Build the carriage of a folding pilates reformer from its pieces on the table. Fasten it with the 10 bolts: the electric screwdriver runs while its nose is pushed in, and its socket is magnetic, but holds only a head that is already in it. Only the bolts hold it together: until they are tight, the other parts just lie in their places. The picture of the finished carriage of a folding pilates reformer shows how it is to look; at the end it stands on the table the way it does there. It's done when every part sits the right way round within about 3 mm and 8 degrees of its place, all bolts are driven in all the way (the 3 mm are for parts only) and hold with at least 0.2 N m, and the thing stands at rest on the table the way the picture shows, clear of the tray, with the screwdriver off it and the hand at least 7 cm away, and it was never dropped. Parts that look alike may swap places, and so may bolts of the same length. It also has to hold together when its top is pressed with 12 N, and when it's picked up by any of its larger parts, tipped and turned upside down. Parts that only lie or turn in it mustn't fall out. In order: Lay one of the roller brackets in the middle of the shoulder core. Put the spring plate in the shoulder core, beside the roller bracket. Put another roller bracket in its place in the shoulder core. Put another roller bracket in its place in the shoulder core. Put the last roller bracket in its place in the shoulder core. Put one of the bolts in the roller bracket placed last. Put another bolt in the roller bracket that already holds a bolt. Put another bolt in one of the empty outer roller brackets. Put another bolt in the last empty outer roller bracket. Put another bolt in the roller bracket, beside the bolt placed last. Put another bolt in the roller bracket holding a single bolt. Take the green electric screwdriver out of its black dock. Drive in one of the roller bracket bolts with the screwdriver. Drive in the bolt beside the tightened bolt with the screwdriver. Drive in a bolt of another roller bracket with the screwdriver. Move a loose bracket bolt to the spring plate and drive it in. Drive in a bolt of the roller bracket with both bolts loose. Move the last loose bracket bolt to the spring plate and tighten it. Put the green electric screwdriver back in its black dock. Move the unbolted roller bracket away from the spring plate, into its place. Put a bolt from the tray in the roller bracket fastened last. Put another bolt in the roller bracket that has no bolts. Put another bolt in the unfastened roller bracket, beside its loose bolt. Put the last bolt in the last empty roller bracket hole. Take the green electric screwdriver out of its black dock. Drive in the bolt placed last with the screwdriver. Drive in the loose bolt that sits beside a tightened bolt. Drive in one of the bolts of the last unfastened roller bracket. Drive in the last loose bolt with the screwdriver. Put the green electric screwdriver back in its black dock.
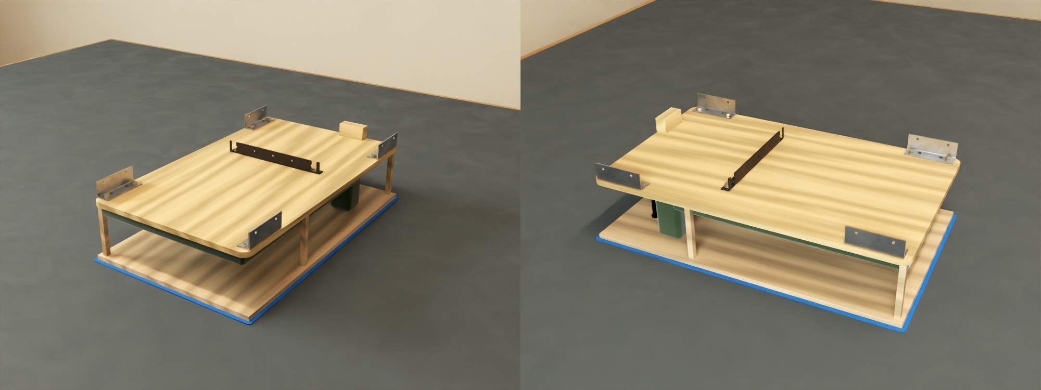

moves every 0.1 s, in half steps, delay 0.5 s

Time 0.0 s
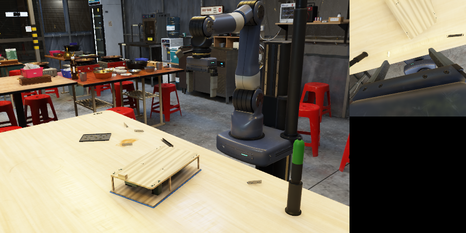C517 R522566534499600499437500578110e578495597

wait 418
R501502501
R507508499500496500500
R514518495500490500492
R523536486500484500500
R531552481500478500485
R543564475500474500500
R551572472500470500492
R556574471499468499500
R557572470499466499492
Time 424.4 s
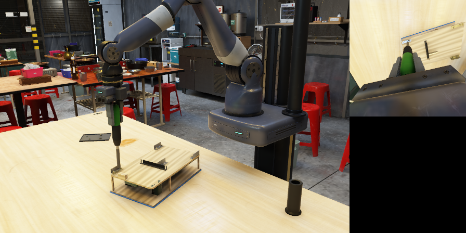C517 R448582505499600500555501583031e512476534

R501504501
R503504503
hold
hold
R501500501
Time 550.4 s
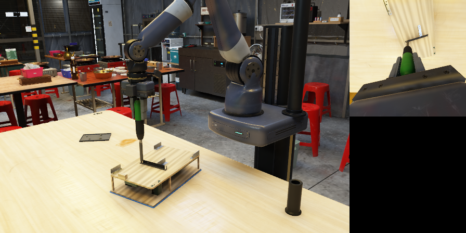C517 R467582518499600500583501445031e525467542

hold
hold
hold
hold
hold
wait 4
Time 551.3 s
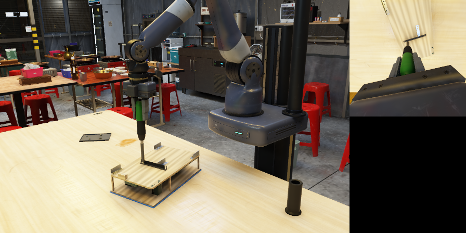C517 R468582517499600499583501445031e526467541

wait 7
R499498504
R497496508
R494496511
R491494514
R493496513
R497500508
hold
R503500503501500499500
hold
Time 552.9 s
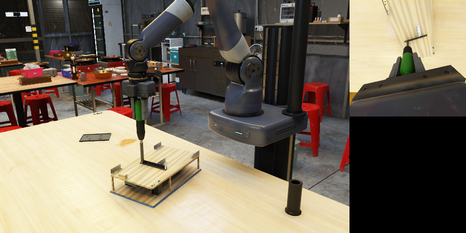C517 R467582518499600499583501445031e525467542

hold
R501498501
hold
hold
hold
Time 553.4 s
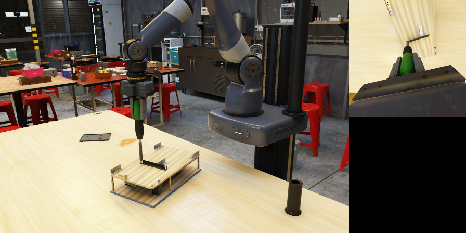C517 R466583520500600500583500445031e524467542

hold
hold
hold
hold
hold
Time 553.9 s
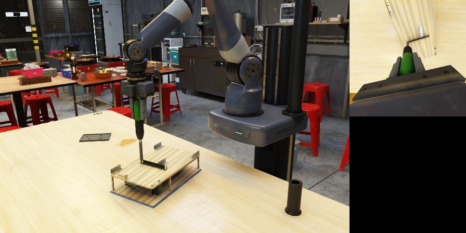C517 R466583520500600500583500445031e524467542

hold
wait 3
R500498500
R497498497
hold
hold
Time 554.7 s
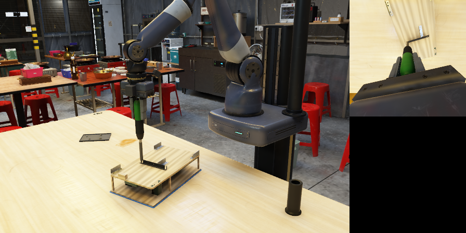C517 R466583520500600500583500445031e524467542

hold
hold
hold
hold
hold
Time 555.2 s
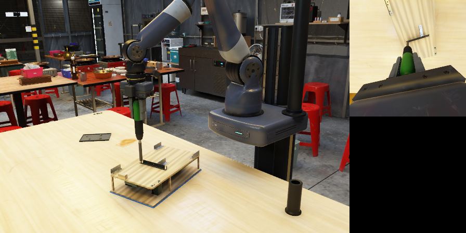C517 R466583519500600500583500445031e524467542

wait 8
R500500500
R500510500
R501514501
hold
R501498501
hold
hold
hold
hold
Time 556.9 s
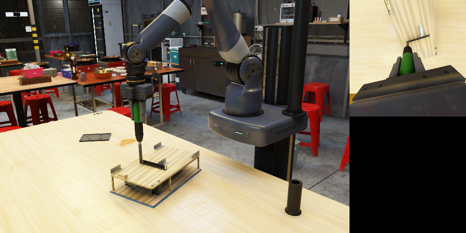C517 R465584519500600500583500445031e523468541

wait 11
R501504501
R501506501
hold
R501506501
hold
R501506501
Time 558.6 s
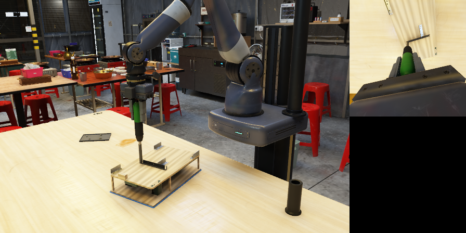C517 R466584519500600500583500445031e523468542

hold
R499506501
hold
R500506500
hold
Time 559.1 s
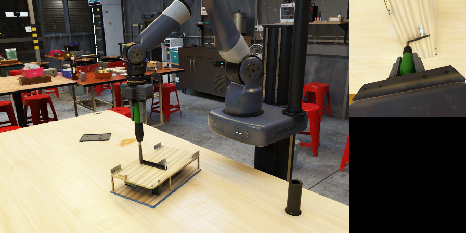C517 R466585520500600500583500445031e523468541

R501508499
hold
R501506501
hold
R500506503
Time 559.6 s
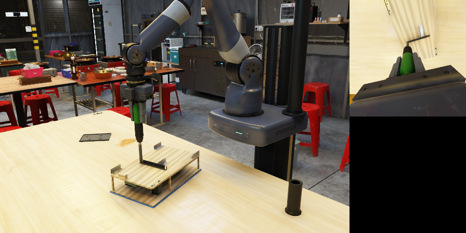C517 R465585519500600500583500445031e522468541

R500508503
R499508501
R499506499
hold
R501508499
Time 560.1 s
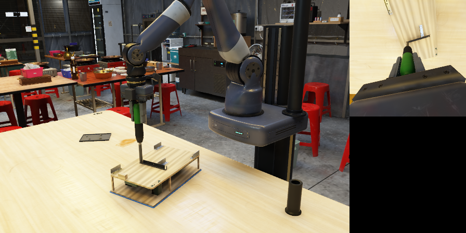C517 R466586520500600500583500445031e522468541

R503508500
hold
R501506501
hold
hold
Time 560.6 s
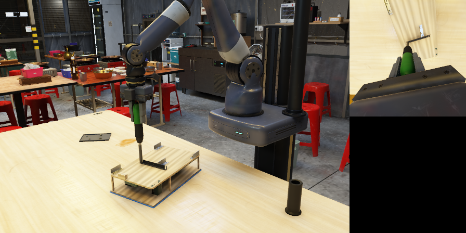C517 R465586519500600501583500445031e522469541

R500508500
hold
hold
hold
hold
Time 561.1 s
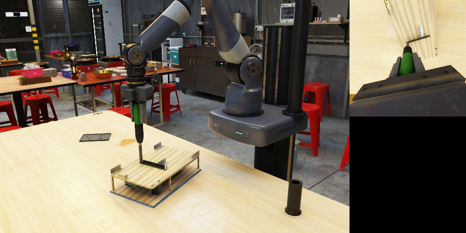C517 R466586519500600500583501445031e522468541

R501508501
hold
hold
hold
hold
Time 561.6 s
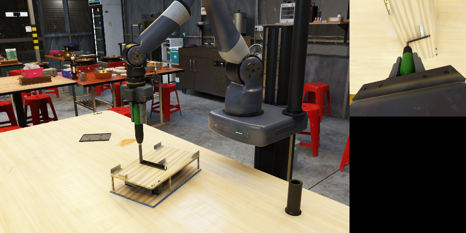C517 R466586519500600500583500445031e522469541

R500508500
hold
hold
hold
hold
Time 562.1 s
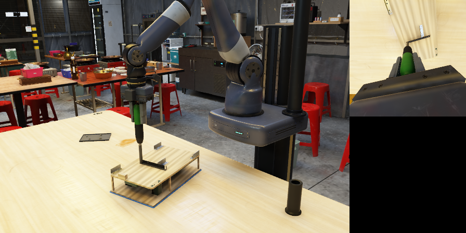C517 R466586519500600500584501446031e522469541

hold
hold
hold
hold
hold
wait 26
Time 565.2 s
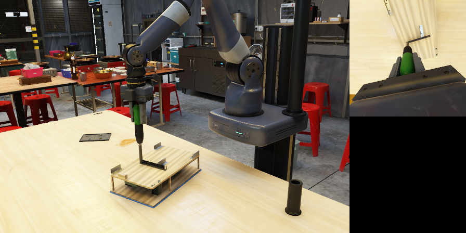C517 R466586519500600500583500445031e522469541

hold
hold
hold
hold
hold
hold
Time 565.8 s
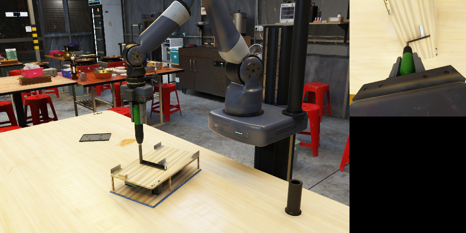C517 R466586519500600500583500445031e522469541

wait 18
R500506500
R500504500
R499500501
R501494501
R503486497499498501500
R507478490499490501500
R513470479499480501500
R522474468499468501500
R530482457500458500500
R536488451499450499500
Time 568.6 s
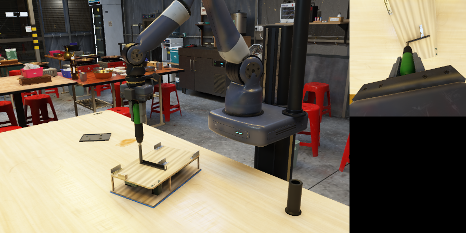C517 R465585520500600500583500445031e522468541

R539492451499444499500
R537494452500442500500
R535496452500442500500
R533496457499442499500
R533496462497444500500
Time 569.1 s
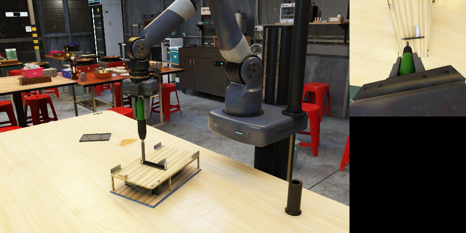C517 R471580511499600500596501471031e529466539

R532492467497444500500
R530492468499442499500
R530492471500442500500
R530494476500442500500
R530496479499442499500
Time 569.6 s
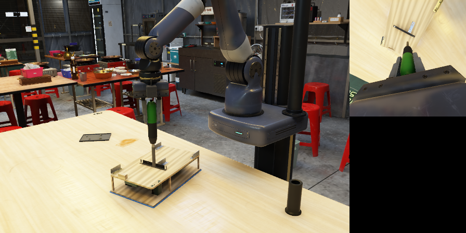C517 R480579498500600500598501521031e532465535

R530496482499444499500
R529494483499444501500
R526494486499442501500
R524494490500442500500
R523494495499444499500
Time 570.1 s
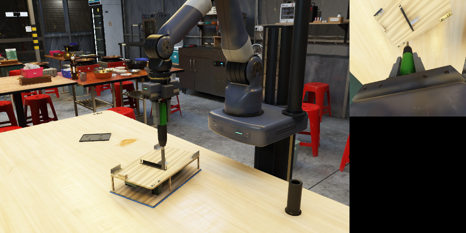C517 R488578490500600499572501569031e536464533

R523494498499442499500
R523494500500442500500
R521494505500442500500
R522494509500442500500
R521494513500444500500
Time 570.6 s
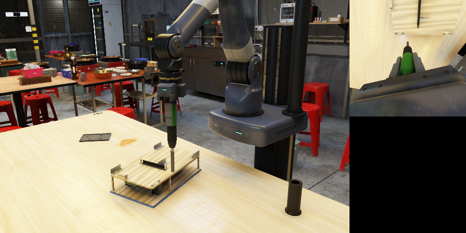C517 R497577485500600499520501598031e541463532

R518494516500444500500
R515494519500442500500
R515494521500442500500
R518494524499444499500
R518494527499442499500
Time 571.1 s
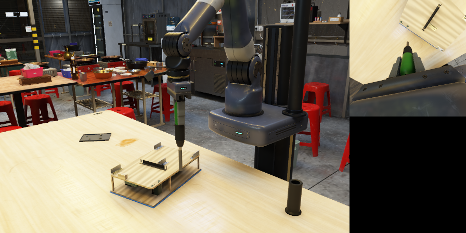C517 R502576485500600499470501595031e543462533

R515496533500442500500
R514494534500442500500
R514494537500442500500
R511494540500442500500
R508494543500442500500
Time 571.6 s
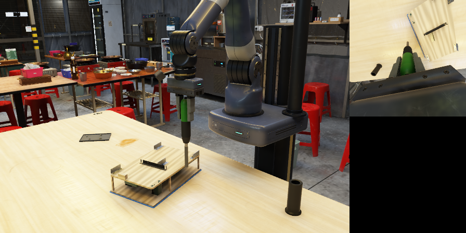C517 R508575491501600499421501561031e548460539

R508494548500442500500
R508496551500442500500
R509496555500442500500
R509494558500442500500
R509494561500444500500
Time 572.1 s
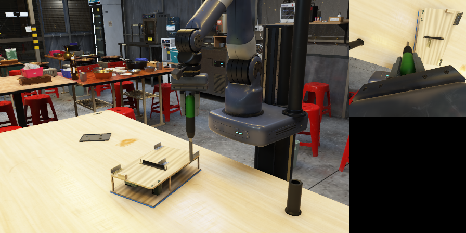C517 R511574499500600500401500516031e552458544

R509494564500442500500
R506496564500444500500
R503500558501448501500
R499508548501456501500
R498520535500468500500
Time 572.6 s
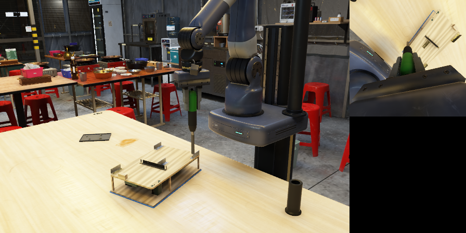C517 R513573515500600500410500456031e561456554

R498526521500482500500
R500528511500492500500
R500524506
R500516503
R499508501
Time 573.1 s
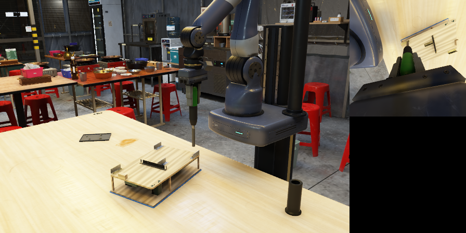C517 R514575531499600500440500420031e566456558

hold
R500500500
hold
hold
R499498501
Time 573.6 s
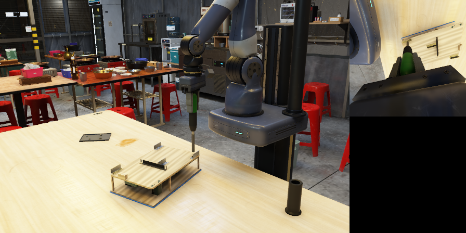C517 R514581533499600500445500417031e561456556

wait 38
R501498504
R504498507
R506498509
R506498509
R504500507
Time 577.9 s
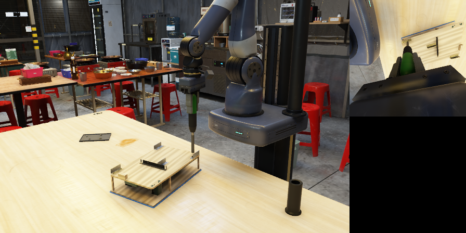C517 R514582533499600500444500417031e560456555

hold
hold
hold
R499498501500498500500
hold
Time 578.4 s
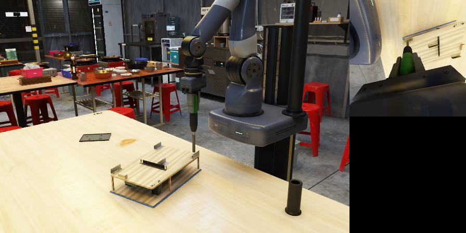C517 R515582535499600500445500417031e562456556

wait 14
R499502504
R496506507
R491510508
R491510508
R494510506
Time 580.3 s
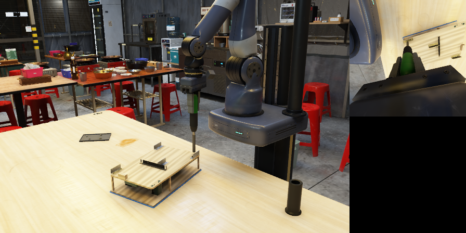C517 R515582535499600500445500416031e561456556

R497508500
R500506500
R500502500
hold
hold
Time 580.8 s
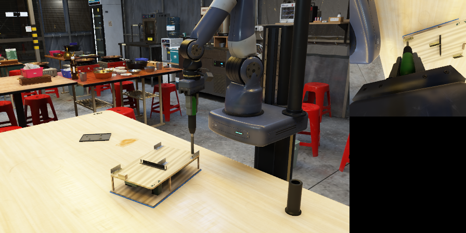C517 R514585537499600500445500416031e557456554

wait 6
R500494500
R500488500501500499500
R503484494504500496500
R507482490509500494500
R509488489511500495500
R506496489509500494500
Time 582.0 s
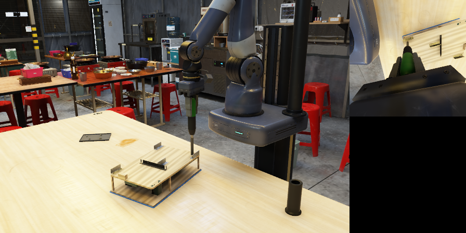C517 R514586536499600500445500416031e556456554

R503502494
R501502499
hold
hold
hold
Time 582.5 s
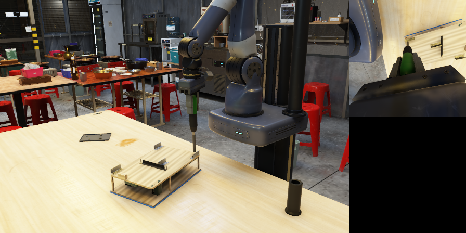C517 R515583535503600506445507417031e558456554

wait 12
R501500501
R504502501
hold
hold
hold
hold
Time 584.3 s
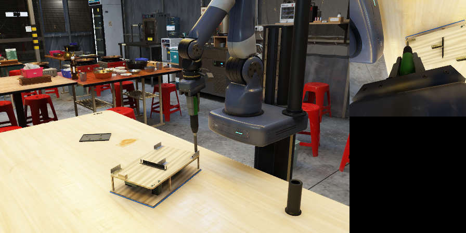C517 R515583534504600508445509417031e556456553

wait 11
R501498499
hold
hold
hold
hold
hold
hold
hold
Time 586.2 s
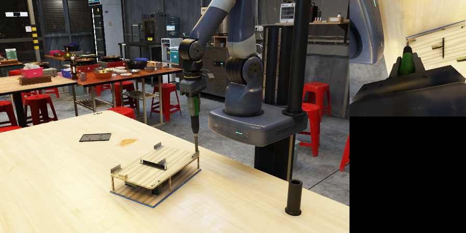C517 R516584533504600508445509417031e556456553

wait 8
R499502501
R500508503
R500508503
R499500501
R500498500
hold
hold
hold
hold
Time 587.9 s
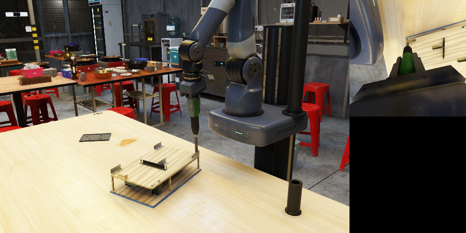C517 R516585534504600508445509417031e555457552

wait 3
R500498503
R501498504499500501500
R506496509494500503500
R507496513491500506500
R507498513491500506500
R507498510493500504500
R504496507
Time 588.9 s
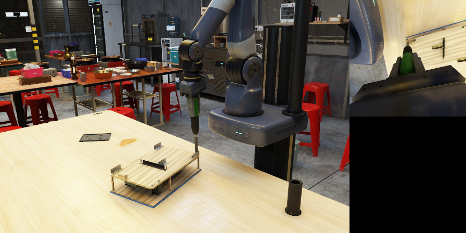C517 R516585534504600507445509417031e555457552

hold
R500498500
hold
hold
hold
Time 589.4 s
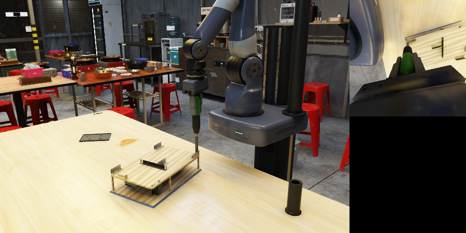C517 R518584536500600501445501416031e561456556

hold
hold
R499500501
R497502500
R497506500
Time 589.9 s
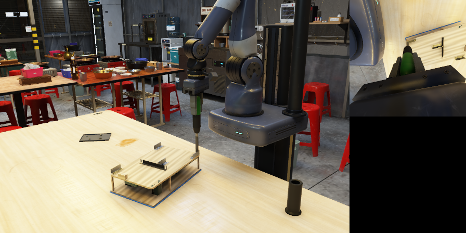C517 R518584537500600501445501416031e561456556

hold
R500506500
hold
R501504501
R500504503
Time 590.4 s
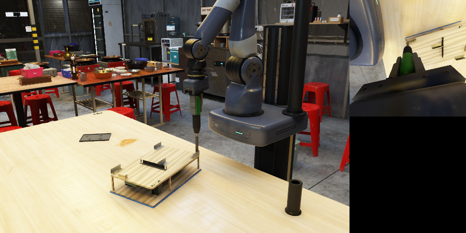C517 R518584537500600501445501416031e561456556

R499506501
hold
hold
R500506500
hold
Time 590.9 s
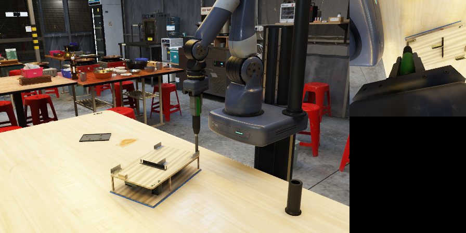C517 R518585537500600501445501416031e560456555

hold
R501506501
hold
R500506503
hold
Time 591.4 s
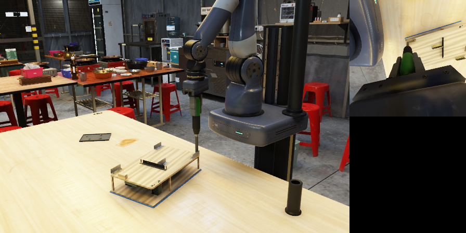C517 R518585537500600501445501416031e559456555

R499506501
R497506500
R499506499
R501506499
hold
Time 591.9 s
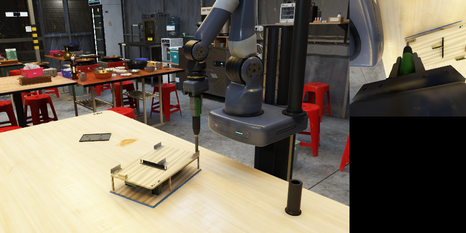C517 R518586537500600500445500416031e559456555

hold
R500506503
R500506503499502501500
hold
hold
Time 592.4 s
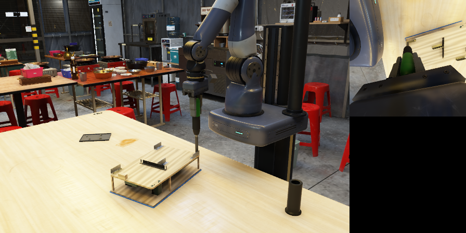C517 R518586536500600501445501416031e558456555

hold
R499506501
hold
hold
R500506500
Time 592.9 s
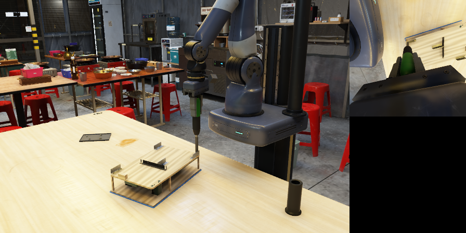C517 R518586537500600500445500417031e559456555

hold
hold
R499508501
hold
R499506501
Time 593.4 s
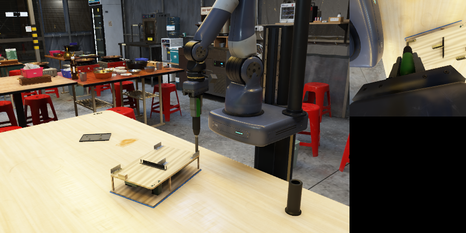C517 R518586537500600500445500417031e559456555

hold
hold
hold
hold
hold
